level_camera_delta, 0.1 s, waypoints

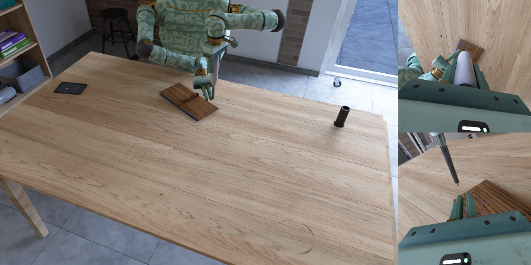R 52 893 1214, 23 37 -90, -97 0 -25, 9. L 71 703 1177, 0 100 1, -61 0 -79, 36. Base. Camera 948, 0 68 73, 100 -1 0

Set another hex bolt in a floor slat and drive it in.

R495504502510500502501 L500501500500500500490 B500499500
